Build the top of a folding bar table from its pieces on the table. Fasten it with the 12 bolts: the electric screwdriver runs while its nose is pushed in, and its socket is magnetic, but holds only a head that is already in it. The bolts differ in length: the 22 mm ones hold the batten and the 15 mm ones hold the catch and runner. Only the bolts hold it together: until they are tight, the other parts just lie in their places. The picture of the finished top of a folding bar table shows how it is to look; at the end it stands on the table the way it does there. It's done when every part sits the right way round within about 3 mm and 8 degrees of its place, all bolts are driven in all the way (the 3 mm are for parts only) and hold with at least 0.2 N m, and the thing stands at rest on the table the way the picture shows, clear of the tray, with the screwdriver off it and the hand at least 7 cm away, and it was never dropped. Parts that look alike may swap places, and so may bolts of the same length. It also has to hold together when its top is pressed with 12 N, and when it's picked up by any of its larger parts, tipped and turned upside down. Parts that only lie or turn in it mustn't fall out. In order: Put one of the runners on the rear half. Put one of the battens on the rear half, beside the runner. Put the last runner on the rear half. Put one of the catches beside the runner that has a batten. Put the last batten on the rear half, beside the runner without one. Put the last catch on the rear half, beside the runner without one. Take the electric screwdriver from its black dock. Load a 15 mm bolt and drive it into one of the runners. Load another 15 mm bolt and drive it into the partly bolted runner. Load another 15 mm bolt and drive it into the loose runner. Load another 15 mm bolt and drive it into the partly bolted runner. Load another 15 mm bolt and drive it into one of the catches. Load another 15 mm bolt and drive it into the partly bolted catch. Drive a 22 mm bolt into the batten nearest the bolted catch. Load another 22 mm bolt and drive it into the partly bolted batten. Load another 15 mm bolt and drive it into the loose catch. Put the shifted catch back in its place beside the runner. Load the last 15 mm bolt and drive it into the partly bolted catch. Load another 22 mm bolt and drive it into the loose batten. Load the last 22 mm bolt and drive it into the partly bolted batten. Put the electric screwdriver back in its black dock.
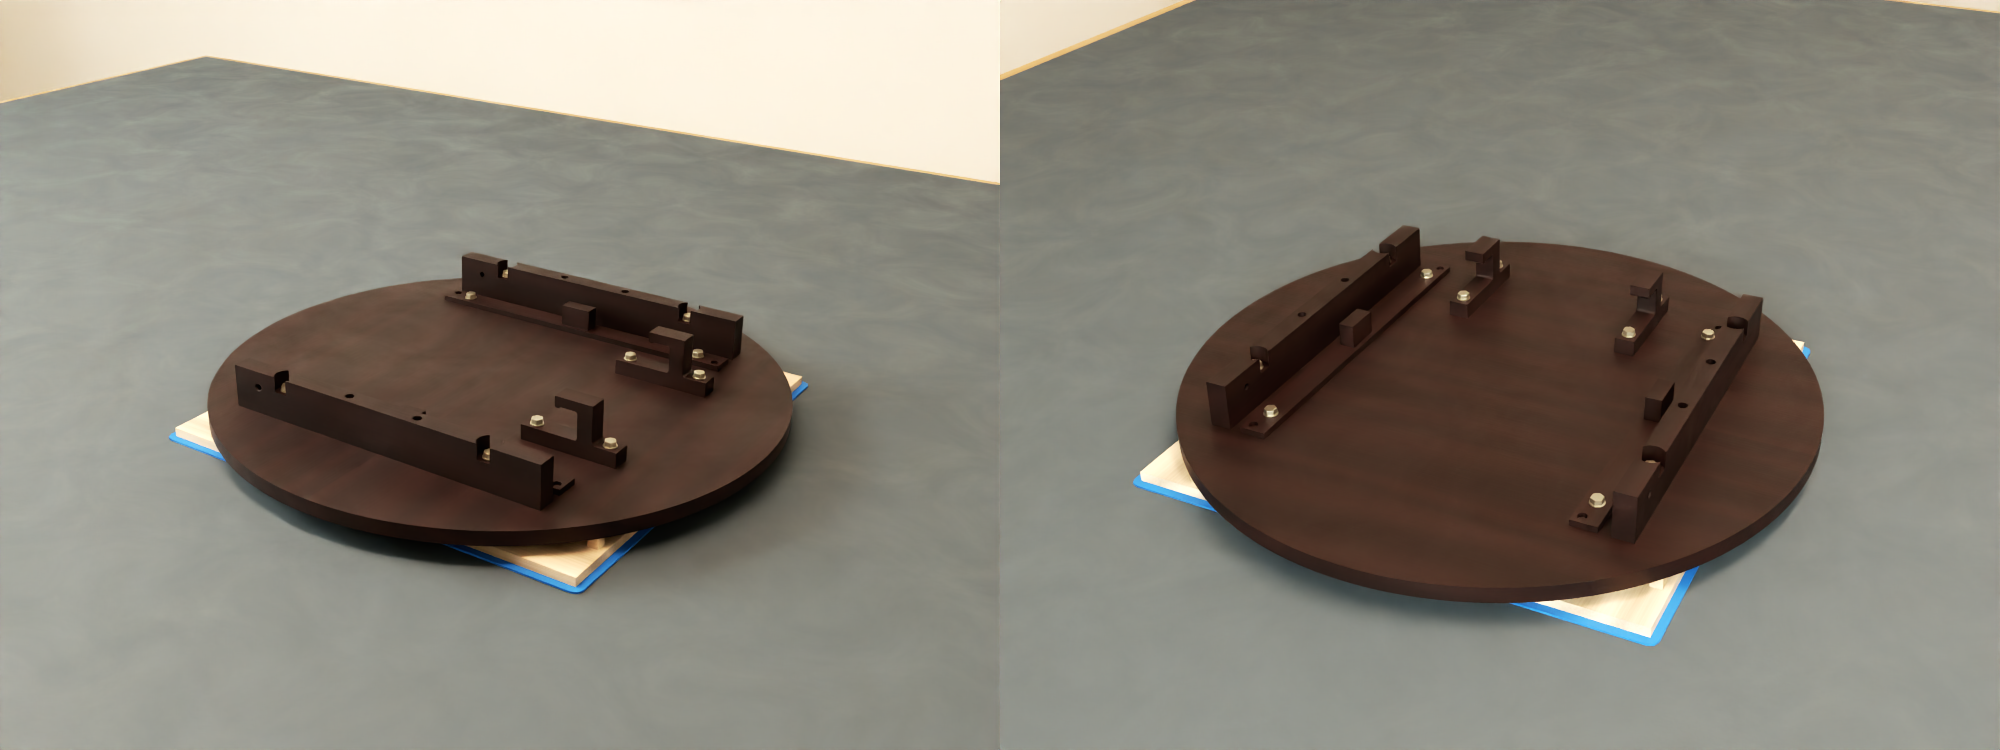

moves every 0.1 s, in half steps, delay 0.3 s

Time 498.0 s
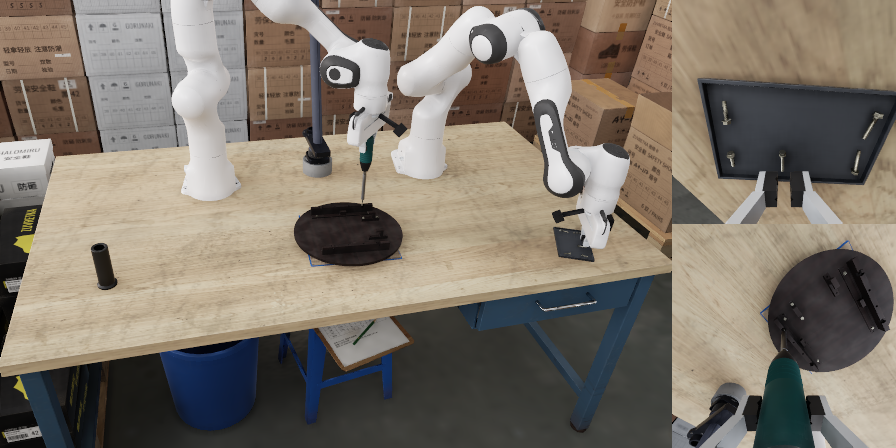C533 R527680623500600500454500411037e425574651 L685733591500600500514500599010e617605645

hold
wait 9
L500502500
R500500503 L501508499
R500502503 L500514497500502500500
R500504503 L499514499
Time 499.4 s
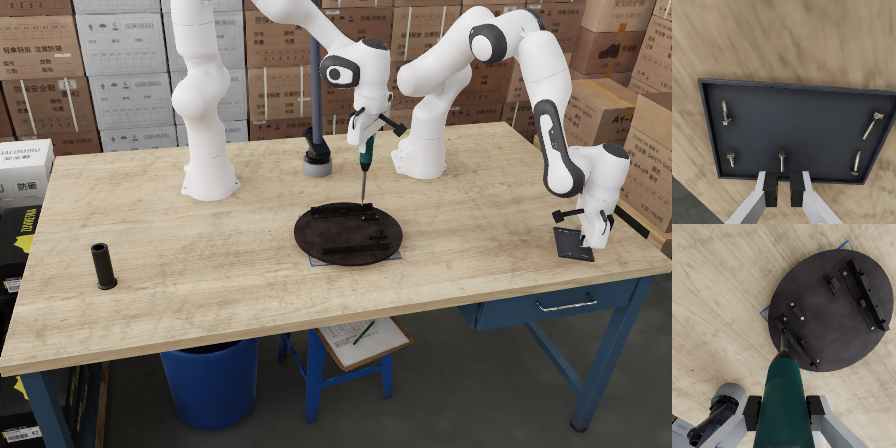C533 R527680623500600500454500411037e425574651 L685733591500600500514500599010e617605645

R500504500 L499510499
L500506497
R500500500 L501506499
R501498501 L501504499
hold
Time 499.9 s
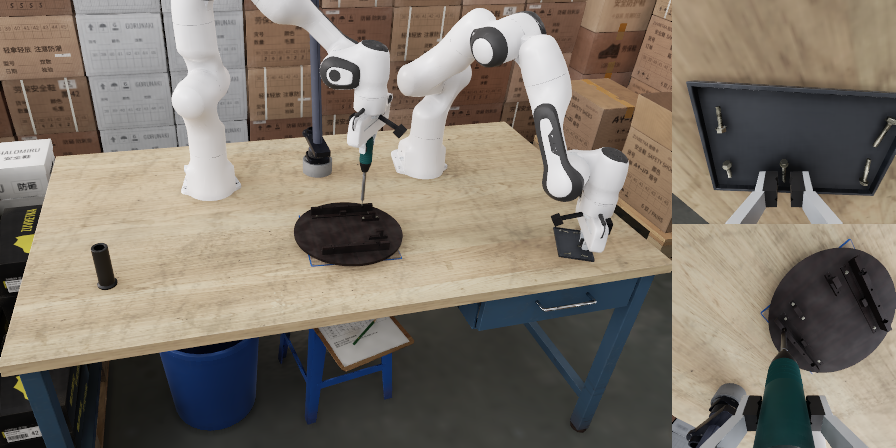C533 R527681623500600500454500411037e426574651 L685735590500600500515500599010e617606644

hold
R500500500
hold
R500502500
hold
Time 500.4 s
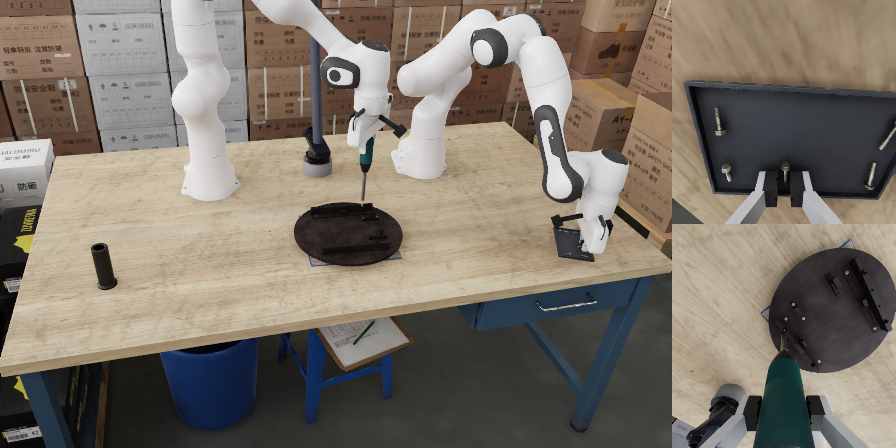C533 R527681623500600500454500411037e426574651 L685736590500600500515500599010e618607644

hold
hold
hold
hold
hold
hold
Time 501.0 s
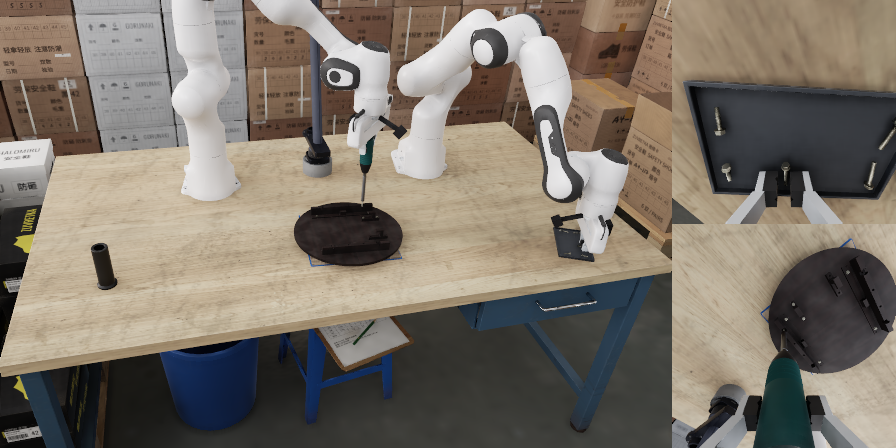C533 R527682623500600500454500411037e426574650 L685736590500600500515500599010e618607644

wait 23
L500500500500500500490
R500500500
R500504500
R500506500
R499508499
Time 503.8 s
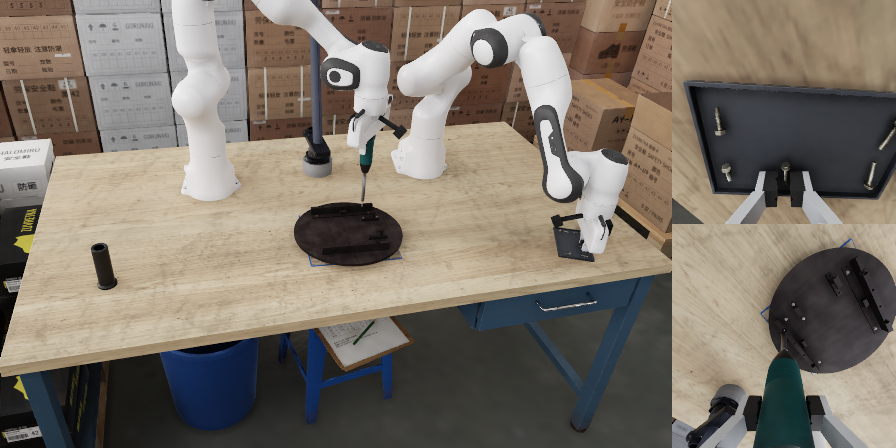C533 R527681623500600500454500411037e426574651 L685736590500600500515500599006e618607644

R499508499
R497510500
R499506501
R500504500
R501502499
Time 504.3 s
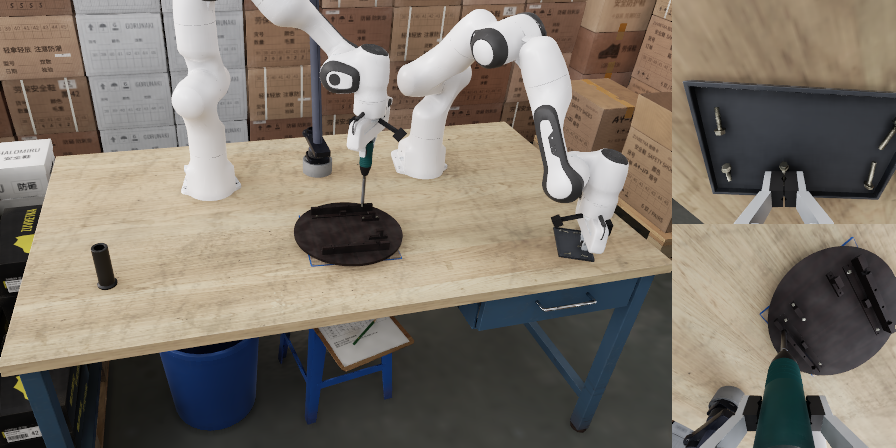C533 R527684623500600500454500411037e427574650 L685736590500600500515500599001e618607644

R501502499
R500502500
hold
R499504501
hold
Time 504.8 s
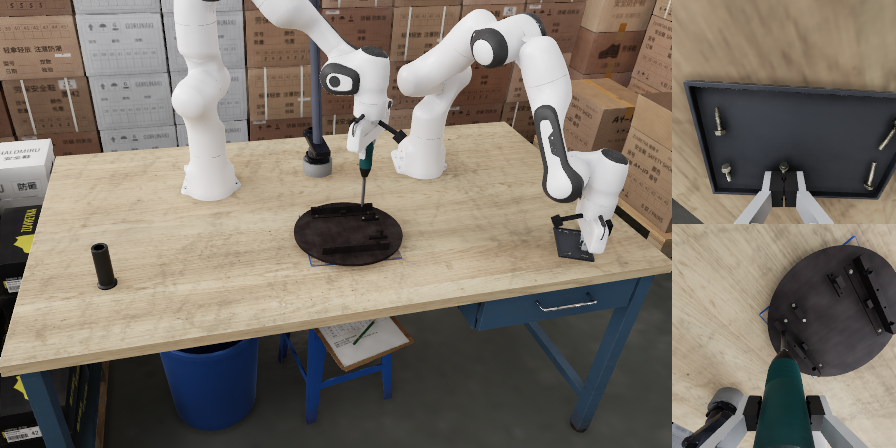C533 R527685623500600500454500411037e428575650 L685736590500600500515500599001e618607644

hold
hold
hold
hold
hold
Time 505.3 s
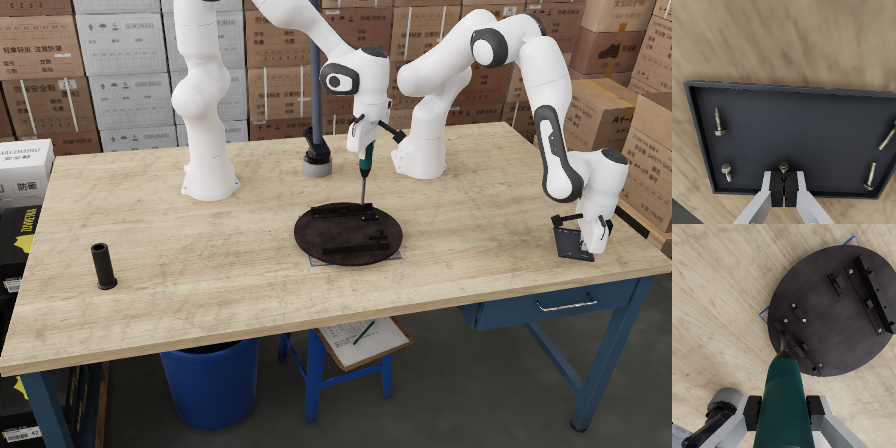C533 R527685623500600500454500411037e428575650 L685736590500600500515500599001e618607644

hold
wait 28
L501498501
L501484501
R499504499 L499466501499498501500
L484450501500496508500
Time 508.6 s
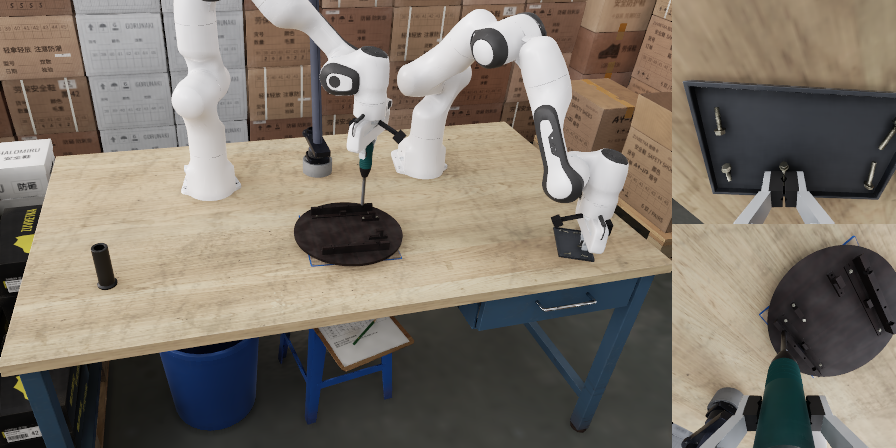C533 R527685623500600500454500411037e428575650 L685736590500600500515500599002e618607644

R499506501 L463444502502492514500
R499506501 L433446505501490521500
R499508501 L408452507501488527500
L395460508500488530500
R500508500 L391466506502488531500
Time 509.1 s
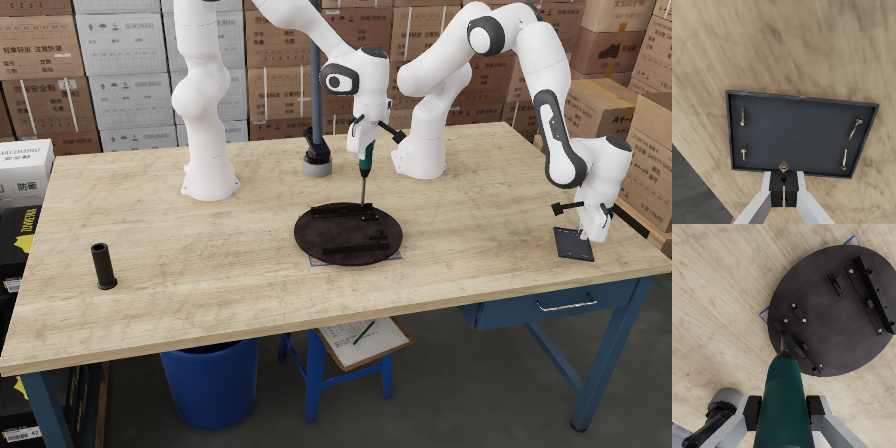C533 R527685623500600500454500411037e428575650 L680726591493600500510501599002e615601648

L389474505500488533500
R499508501 L387480502499490537500
L387486502497490538500
R500506500 L389488505497488538500
L387486505496488539500
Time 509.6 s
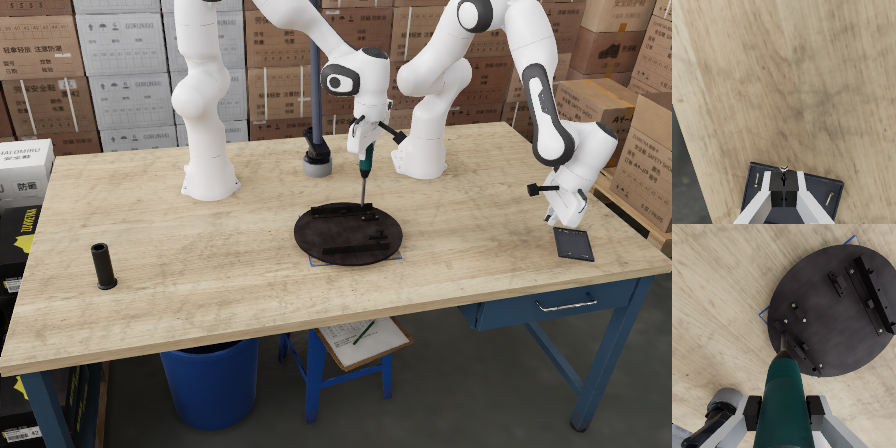C533 R527685623500600500454500411037e429575650 L653717592468595497499503600002e608590657

L385482503496490542500
L385480503494490544500
R499506501 L387482505494490544500
L387482502494490547500
R499506501 L384480499493490548500
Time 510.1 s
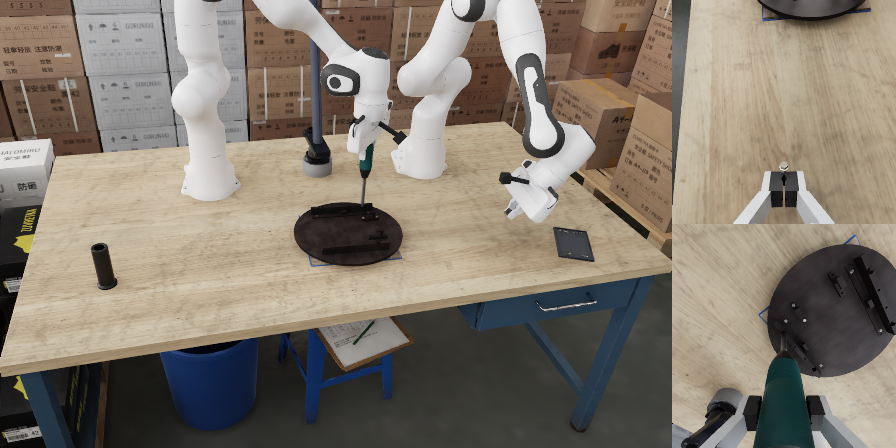C533 R528686623500600500454500411037e429575650 L623713593439579490488504599002e605585662

L384478499491490549500
R500508500 L387478502491492549500
L392478505491492549500
L398480505490492548500
L421482503492494541500
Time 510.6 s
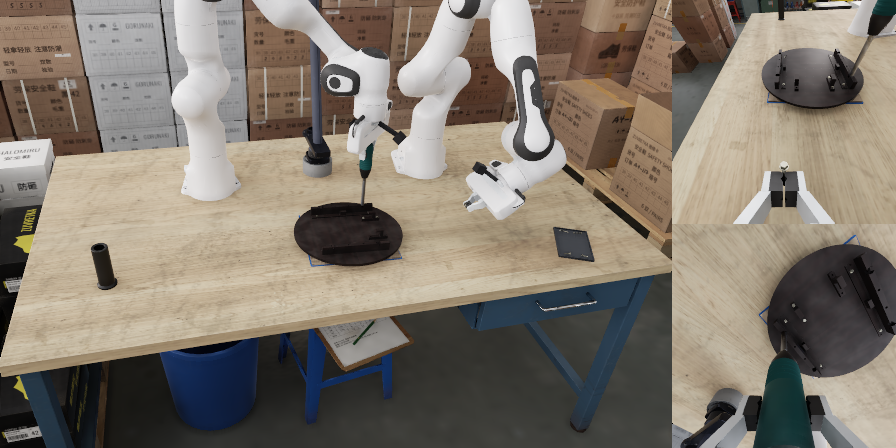C533 R527686623500600500454500411037e429575650 L594708594415547479477503597002e603584663

L443488501493496531500
L469492499495498521500
L483496499498498516500
R499506501 L496498498
hold
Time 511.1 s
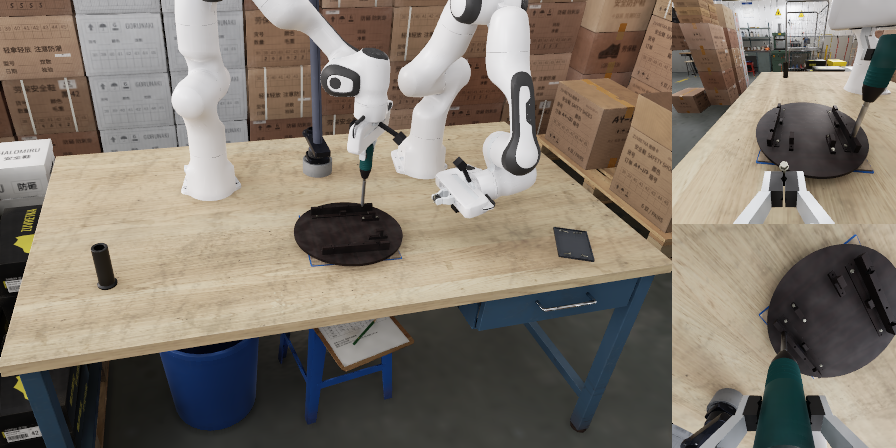C533 R528686623500600500454500411037e429575650 L573703594405515472472501596002e605587659

hold
R500508500
hold
hold
hold
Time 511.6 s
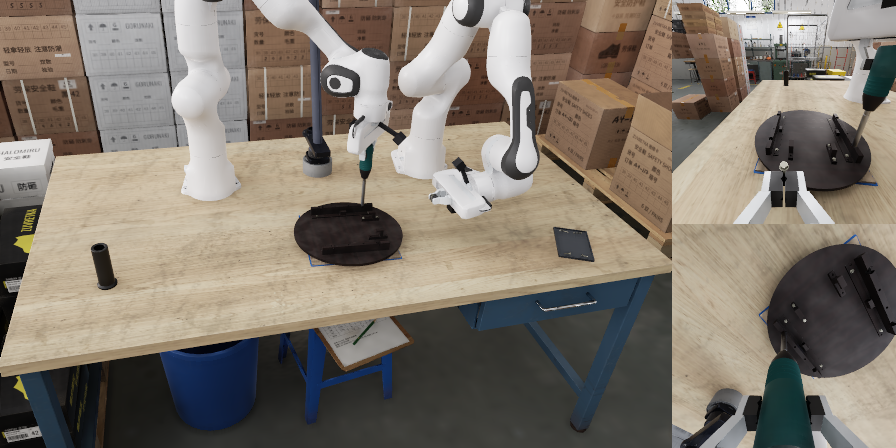C533 R528686623500600500454500411037e429575650 L572703594405510471471500596002e606589657

R497508500
hold
hold
R500506500
hold
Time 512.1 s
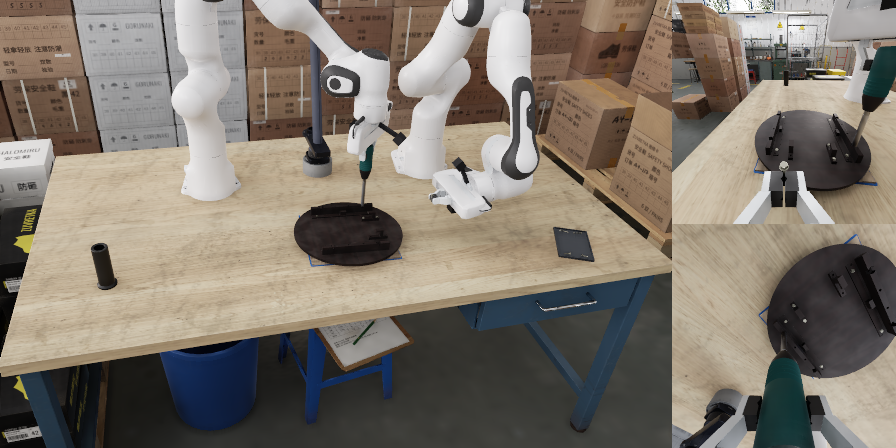C533 R527686623500600500454500411037e429575650 L572703594405510471471500596002e606589657

hold
R497508500
hold
R499508501
hold
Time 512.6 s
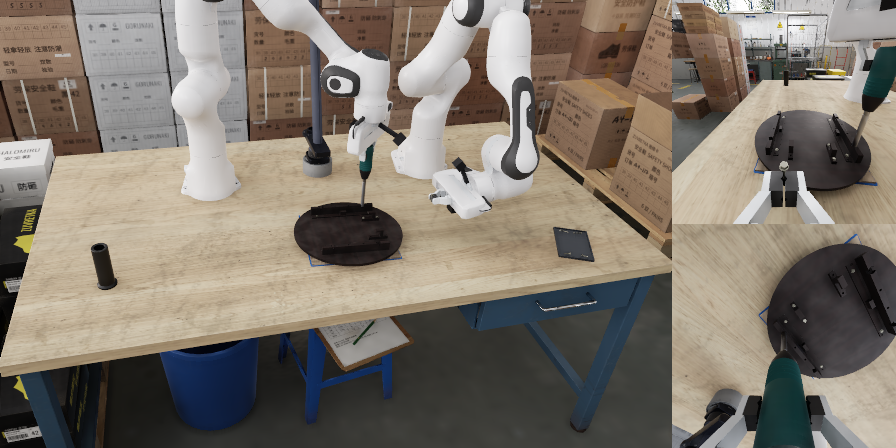C533 R528686623500600500454500411037e429575650 L572703594405510471471500596002e606589657

hold
hold
hold
hold
R499508499
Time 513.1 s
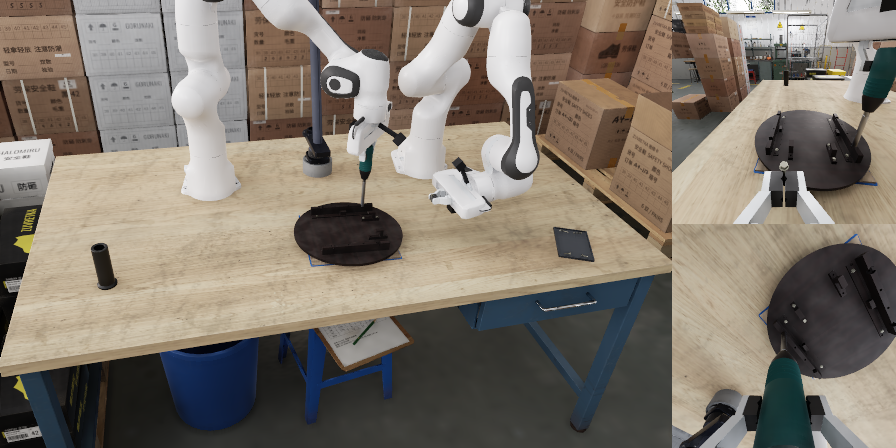C533 R527687623500600500454500411037e429575650 L572703594405510471471500596002e606589657

hold
hold
hold
hold
R500508500
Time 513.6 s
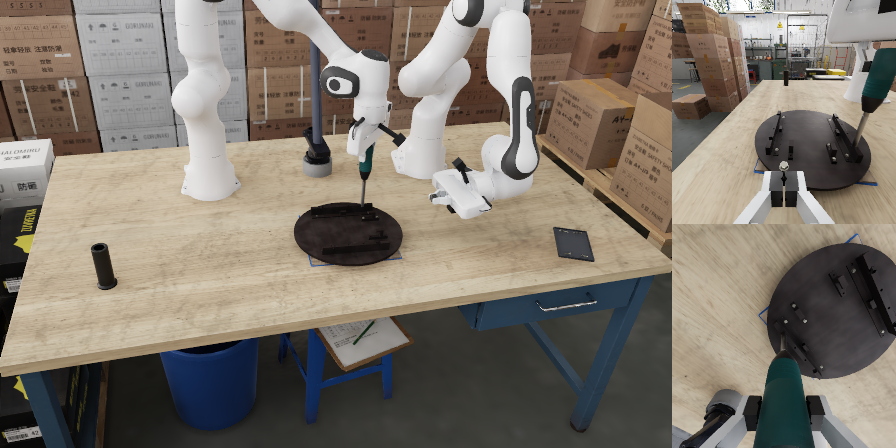C533 R527687623500600500454500411037e429575650 L572703594405510471471500596002e606589657

R499508501
hold
hold
hold
hold
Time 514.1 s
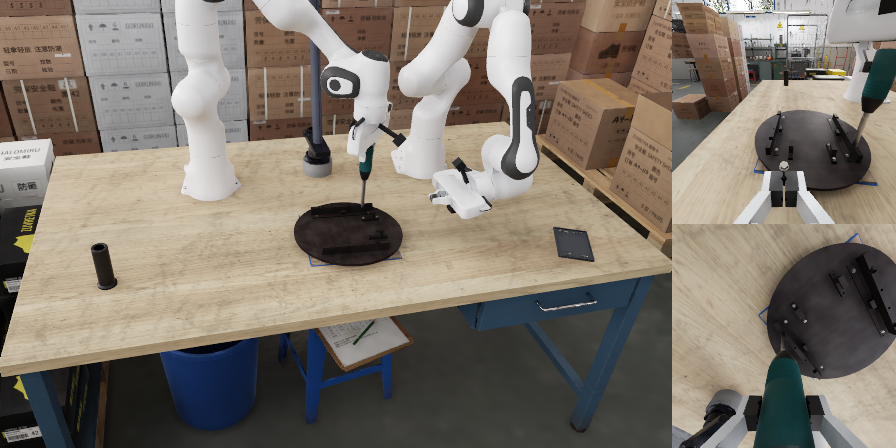C533 R528687623500600500455500411037e430575650 L572703594405510471471500596002e606589657

R499506501
hold
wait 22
R499498501
R499482501
R500460500
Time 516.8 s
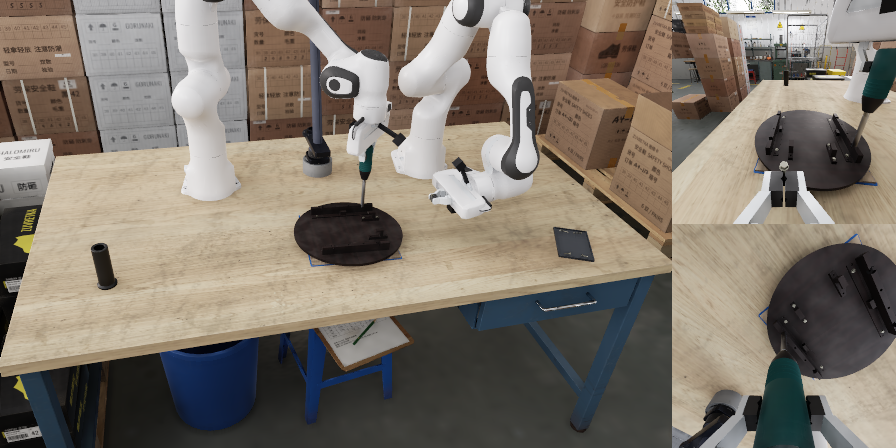C533 R527687623500600500454500411037e429575650 L572703594405510471471500596002e606589657

R504436499499502499500
R523426489496504496500
R546430476493506493500
R564442460493506493500
R575450452493506493500
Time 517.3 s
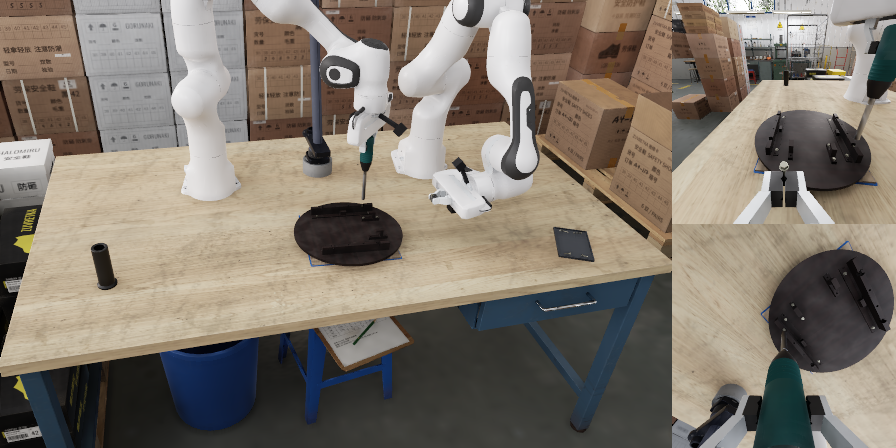C533 R528678623501600499453500412037e425574651 L572703594405510471471500596002e606589657

R580454447
R580450447497502497500
R575444449e558522489
R572440451
R572438451503498500500
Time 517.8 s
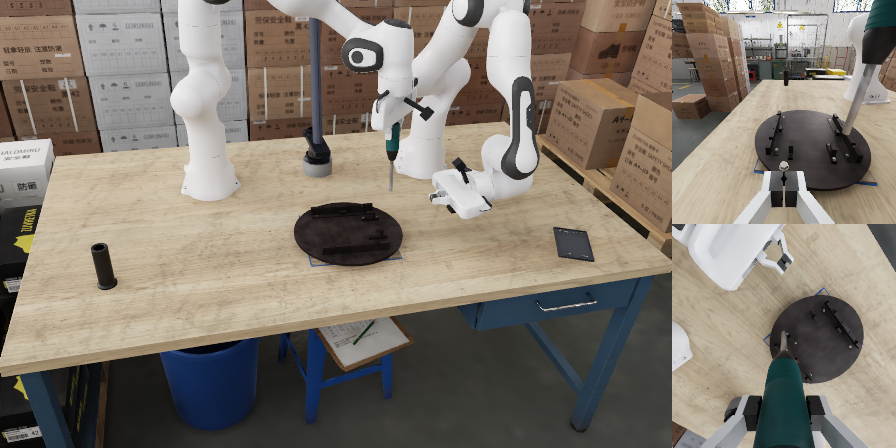C533 R544665613505600494449498414037e432576649 L572703594405510471471500596002e606589657

R572436449504496504500
R568448453505494506500
R561466462505494506500
R543492473506494503500
R523514484503496503500
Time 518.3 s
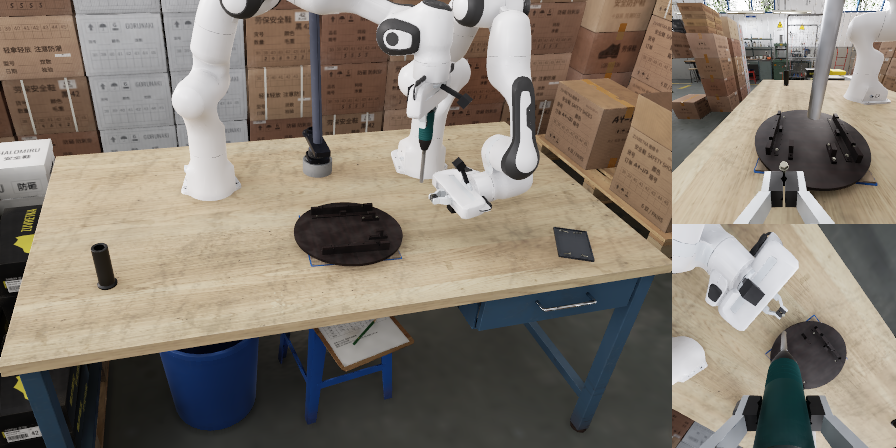C533 R565648599503600496451498413037e449584644 L572703594405510471471500596002e606589657

R507520496501498501500
R500516500 L500500500
R499504499
hold
hold
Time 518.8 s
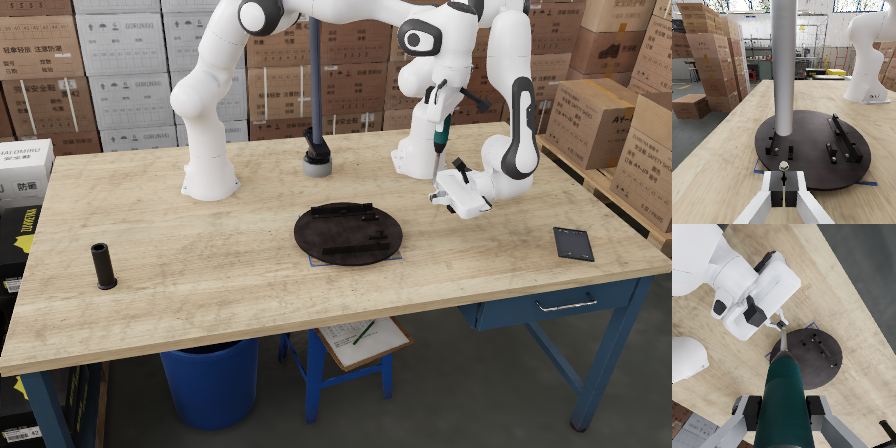C533 R572649594500600500454500411037e461593639 L572703594405510471471500596002e606589657

R500498500
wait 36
R500500500
R499510501
R497522503
R500526503
R501524501
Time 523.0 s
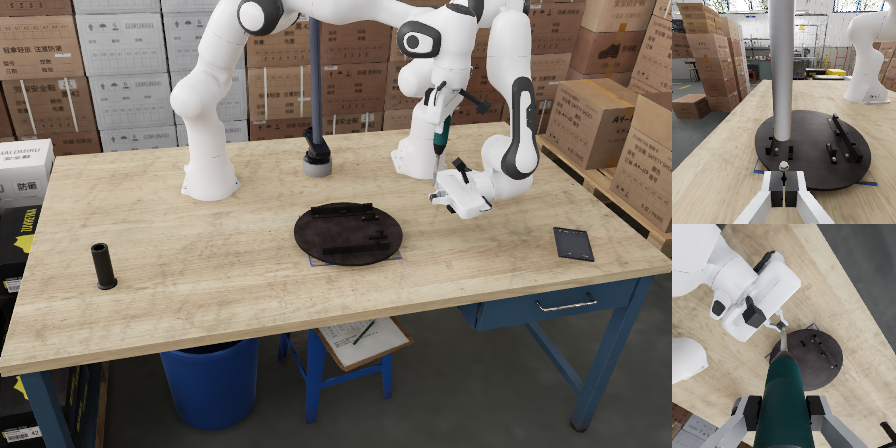C533 R572650594500600500454500411037e461593639 L572703594405510471471500596002e606589657

R501516499
R499510499
R500504497500502500500
R501502499500506500500
R500500500500512500500
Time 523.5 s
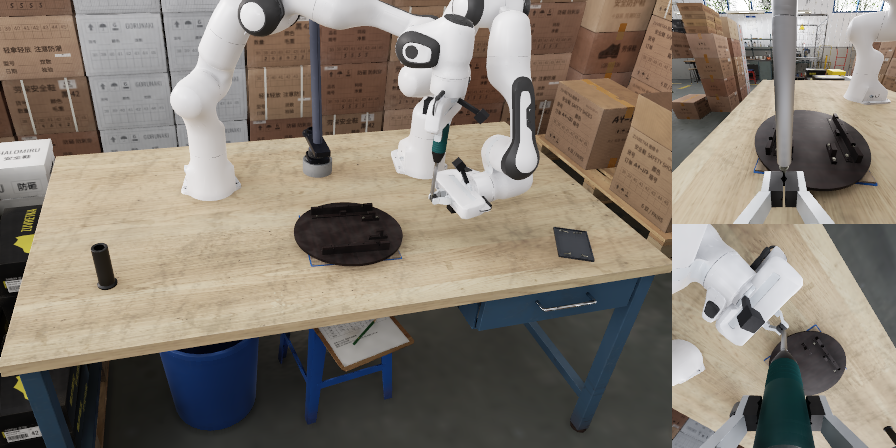C533 R572656594500600500454500411037e461593639 L572703594405510471471500596002e606589657

R499500501500520500500
R500500503500530500500
R501500501500540500500
R501502499500546500500
R500502497500548500500
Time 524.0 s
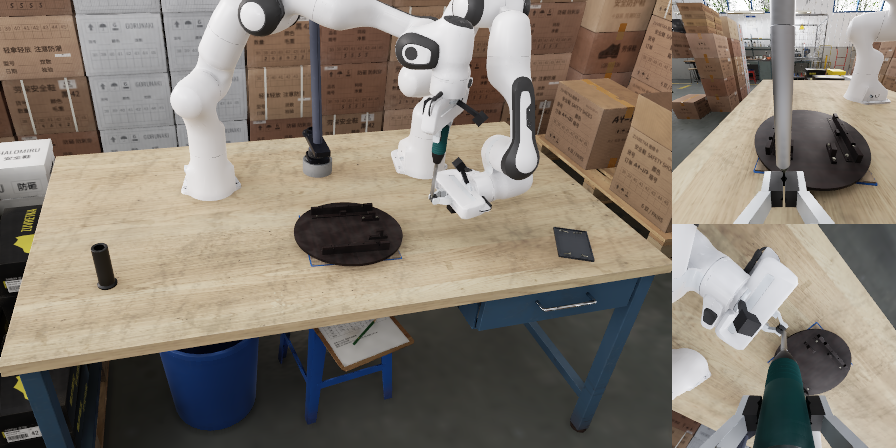C533 R572657594500600500444500417037e461593639 L572703594405510471471500596002e606589657

R499502499500550500500
R500502500500552500500
R500502500499552501500
R499502501499550501500e504500513 L500498500
R499502501499550499500
